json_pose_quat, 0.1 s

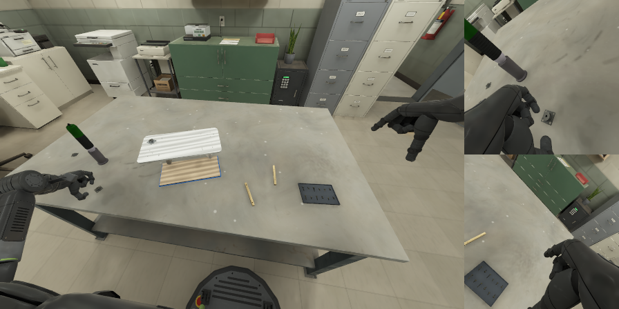R 470 -360 1093, 1 0 -100, 97 26 1, 71, tips 15 -12 123, 15 105 124, 6 43 74, -10 40 66, -21 39 60. L 350 656 801, 0 -5 -100, -93 -37 2, 25, tips 16 -19 108, 16 -74 108, 7 -44 74, -10 -40 66, -21 -39 59. Base. Head 9 43. Camera 98 13 1368, 68 11 -72, 15 -99 -1
{"right": {"position": [0.470, -0.360, 1.093], "rotation": [0.002, 0.609, 0.793, 0.003], "gripper": 0.071, "thumb": [0.015, -0.012, 0.123], "index": [0.015, 0.105, 0.124], "middle": [0.006, 0.043, 0.074], "ring": [-0.010, 0.040, 0.066], "little": [-0.021, 0.039, 0.060]}, "left": {"position": [0.350, 0.656, 0.801], "rotation": [0.022, 0.827, -0.561, 0.013], "gripper": 0.025, "thumb": [0.016, -0.019, 0.108], "index": [0.016, -0.074, 0.108], "middle": [0.007, -0.044, 0.074], "ring": [-0.010, -0.040, 0.066], "little": [-0.021, -0.039, 0.059]}, "base": [0.000, 0.000, 0.000], "head": [0.148, 0.753]}

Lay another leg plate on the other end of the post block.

{"right": {"position": [0.471, -0.360, 1.092], "index": [0.016, 0.106, 0.124], "middle": [0.006, 0.044, 0.075]}, "left": {"position": [0.370, 0.665, 0.789], "rotation": [-0.001, 0.840, -0.543, -0.002], "gripper": 0.017, "thumb": [0.017, -0.023, 0.106], "index": [0.017, -0.068, 0.108], "ring": [-0.010, -0.040, 0.065]}}
